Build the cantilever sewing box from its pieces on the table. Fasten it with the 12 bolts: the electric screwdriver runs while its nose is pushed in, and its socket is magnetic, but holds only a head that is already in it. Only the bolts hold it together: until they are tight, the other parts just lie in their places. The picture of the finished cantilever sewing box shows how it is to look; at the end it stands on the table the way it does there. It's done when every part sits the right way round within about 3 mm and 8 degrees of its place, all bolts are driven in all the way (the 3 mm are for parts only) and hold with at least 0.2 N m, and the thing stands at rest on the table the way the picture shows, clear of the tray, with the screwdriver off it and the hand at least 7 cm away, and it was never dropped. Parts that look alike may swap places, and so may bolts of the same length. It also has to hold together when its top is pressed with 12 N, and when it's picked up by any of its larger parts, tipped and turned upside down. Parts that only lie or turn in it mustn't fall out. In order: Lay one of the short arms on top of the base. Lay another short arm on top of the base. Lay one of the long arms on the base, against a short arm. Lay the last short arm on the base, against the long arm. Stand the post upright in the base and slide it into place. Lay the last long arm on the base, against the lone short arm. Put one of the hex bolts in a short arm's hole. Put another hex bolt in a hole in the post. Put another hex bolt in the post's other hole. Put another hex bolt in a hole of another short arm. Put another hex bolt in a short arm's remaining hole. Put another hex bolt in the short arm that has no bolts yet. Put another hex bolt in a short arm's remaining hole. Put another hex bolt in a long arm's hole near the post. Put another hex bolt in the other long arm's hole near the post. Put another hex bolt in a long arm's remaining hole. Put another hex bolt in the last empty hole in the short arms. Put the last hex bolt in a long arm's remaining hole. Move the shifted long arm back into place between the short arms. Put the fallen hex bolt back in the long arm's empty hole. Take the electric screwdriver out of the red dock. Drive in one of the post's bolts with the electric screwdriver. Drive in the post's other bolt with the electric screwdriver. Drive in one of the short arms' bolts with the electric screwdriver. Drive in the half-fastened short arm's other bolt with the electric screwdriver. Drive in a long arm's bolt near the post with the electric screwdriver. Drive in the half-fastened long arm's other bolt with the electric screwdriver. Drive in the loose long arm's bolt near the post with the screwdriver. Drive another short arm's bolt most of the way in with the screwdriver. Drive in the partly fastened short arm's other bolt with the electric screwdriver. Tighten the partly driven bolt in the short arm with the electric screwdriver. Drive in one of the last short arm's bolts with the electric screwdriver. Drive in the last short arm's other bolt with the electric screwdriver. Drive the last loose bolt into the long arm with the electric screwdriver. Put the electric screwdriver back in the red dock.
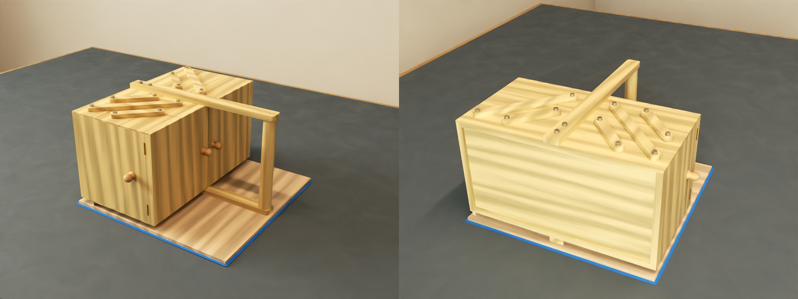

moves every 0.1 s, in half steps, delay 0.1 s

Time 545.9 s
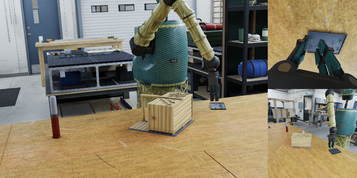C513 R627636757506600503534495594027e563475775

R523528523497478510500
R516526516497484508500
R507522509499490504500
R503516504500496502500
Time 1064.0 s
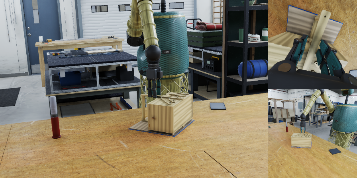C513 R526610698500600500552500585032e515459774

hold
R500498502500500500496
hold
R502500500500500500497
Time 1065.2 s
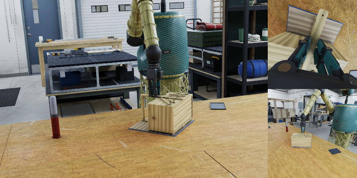C513 R526610698499600500552500585020e515459774

hold
hold
hold
hold
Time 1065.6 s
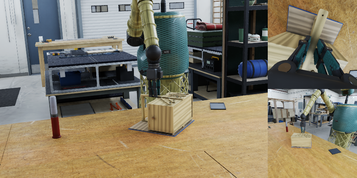C513 R526610698499600500552500585020e515459774

hold
hold
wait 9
R500502502
hold
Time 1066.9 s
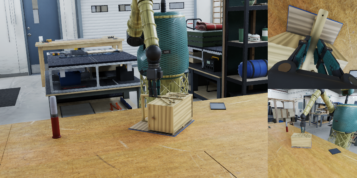C513 R526610698499600500552500585020e515459774

R500502500
R500504500
hold
hold
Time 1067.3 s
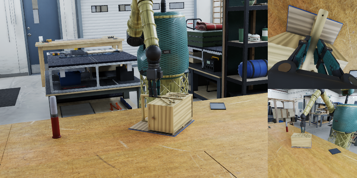C513 R526610698499600500552500585020e515459774

hold
R502502500
hold
hold
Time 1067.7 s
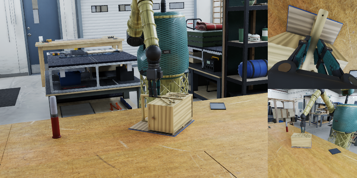C513 R526610698499600500552500585020e515459774

R500504502
hold
hold
R500502500
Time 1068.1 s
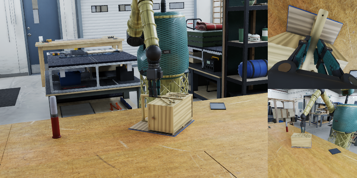C513 R527610699499600500552500585020e516459774

hold
hold
hold
R500504500
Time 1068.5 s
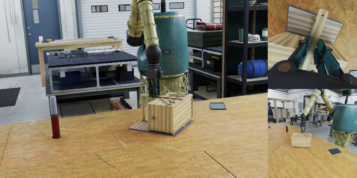C513 R526610698499600500552500585020e515459774

hold
hold
hold
hold
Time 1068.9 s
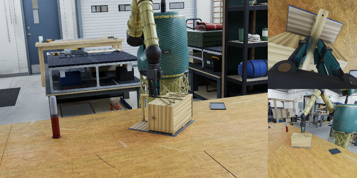C513 R526610698499600500552500585020e515459774

Re454504494
hold
hold
R500504500500500498500
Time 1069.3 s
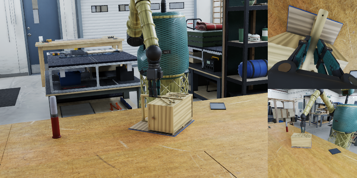C513 R526610698499600500552500585020e510460773

hold
hold
hold
hold
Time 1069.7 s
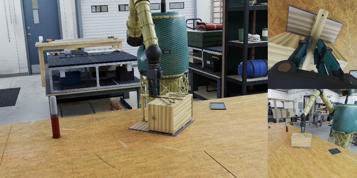C513 R526610698499600500552500585020e509460773

hold
hold
hold
hold
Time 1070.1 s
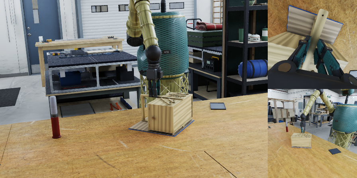C513 R526610698499600500552500585020e509460773

R502502502500500500515
R502502502500500500507
R500500500500500500510
R500492500
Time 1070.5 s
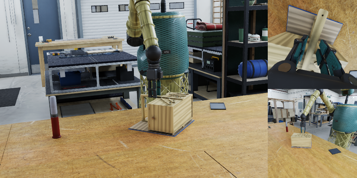C513 R526610699499600500552500585027e510460773

R500478502500500500532
R500458502
R502438498500500500515
R502440498
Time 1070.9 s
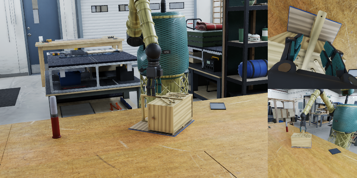C513 R526606699499600500552500585059e509457775

R500454500
R500474502
hold
hold
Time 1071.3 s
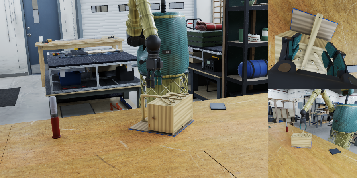C513 R526596699499600500552500585070e508451780

hold
hold
hold
hold
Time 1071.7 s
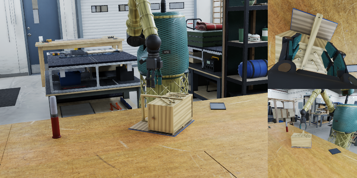C513 R526596699499600501552500585070e508451780

hold
hold
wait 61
R502500500500498500500
R502502500500494500500
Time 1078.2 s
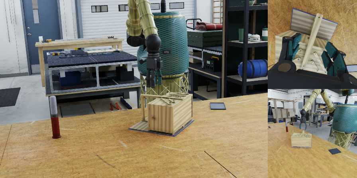C513 R526596699499600501552500585070e508451780

R504502503500488500500
R506502503500482500500
R509504505500476500500
R511506506500472500491
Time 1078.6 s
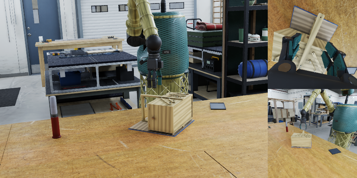C513 R527596699499600501543500591070e507452780

R513506506500470500500
R513504506500468500485
R513504506498466500500
R511504506498466500495
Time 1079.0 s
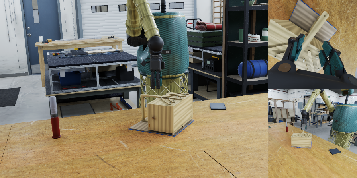C513 R530597700499600500520500598055e504453779

R513506506500468500500e492504497
R513506506500468500494
R513504508500468500500
R511504508500468500494
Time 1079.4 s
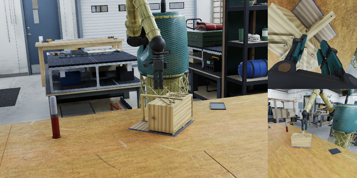C513 R533599701499600499496501600042e502453778

R511506508500468500500
R511508506500466500494
R513506506500466502500
R513504506500468502500
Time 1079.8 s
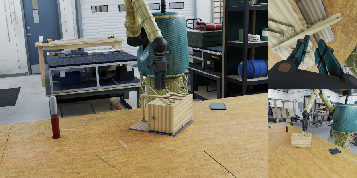C513 R535600703499600499471500596027e498455777

R513502506500468500500
R513504506500468500500
R510506503500470500500
R512508504500472500500
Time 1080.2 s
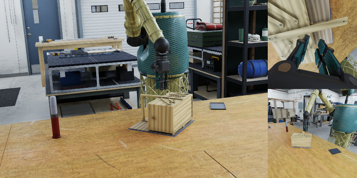C513 R538601704498600499449500586027e496456776

R509512505500476500500
R507516505500482500500
R506516503500488500500
R504512501500494500500
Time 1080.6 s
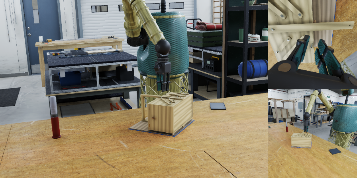C513 R540604705499600499436500577027e494458774

R502508500
R500506500
hold
hold
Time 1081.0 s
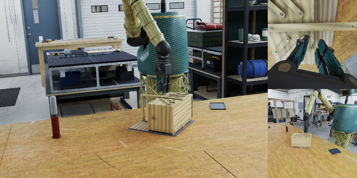C513 R540606705499600499435500576027e494460773

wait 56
R500500502500498500495
R502502502
R500506502500498500484
R500510500500496500500
